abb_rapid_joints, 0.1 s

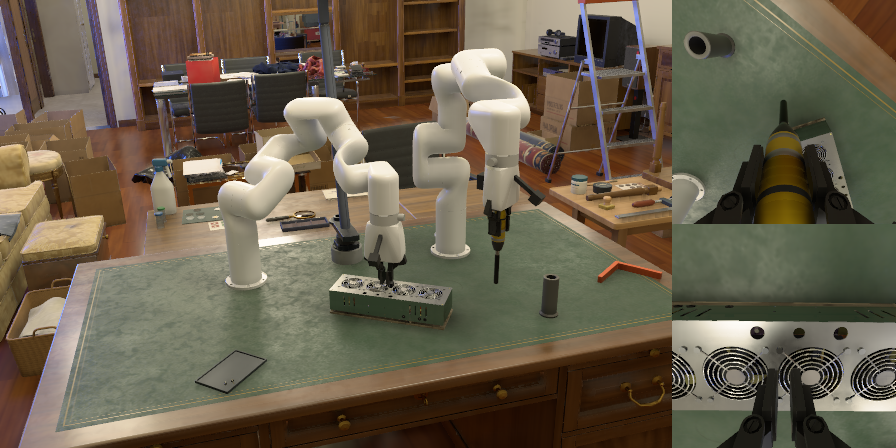R joints -58 -58 90 121 62 74 39, 380 12 114, 0 0 -100, -57 -82 0, 10. L joints 14 -1 -5 111 0 71 44, 524 256 276, 0 0 -100, 57 -82 0, 32. Camera 1867 -446 856, -91 20 -36, 23 97 -5
T_ROB_R: MoveAbsJ [-58.1,-58.2,90.4,121.3,62.2,74.1,39.2], vmax, fine, tool0;
T_ROB_R: g_MoveTo 9.9;
T_ROB_L: MoveAbsJ [14.0,-1.4,-4.9,110.5,-0.2,70.9,43.7], vmax, fine, tool0;
T_ROB_L: g_MoveTo 32.2;

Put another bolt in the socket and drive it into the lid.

T_ROB_R: MoveAbsJ [-60.8,-56.1,89.0,125.5,61.1,72.5,31.6], vmax, fine, tool0;
T_ROB_R: g_MoveTo 10.6;
T_ROB_L: MoveAbsJ [16.8,-0.2,-1.9,109.0,-0.1,71.2,43.0], vmax, fine, tool0;
T_ROB_L: g_MoveTo 0.0;
